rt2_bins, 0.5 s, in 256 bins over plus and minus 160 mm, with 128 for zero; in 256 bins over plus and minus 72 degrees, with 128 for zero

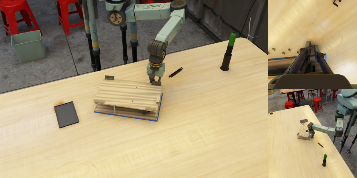R 686 52 778, 0 0 -100, 63 78 0, 11. Base. Camera 1618 -373 1713, -70 23 -68, 34 94 -3

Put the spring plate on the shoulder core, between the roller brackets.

0 129 130 179 128 128 120 170 128 128 128
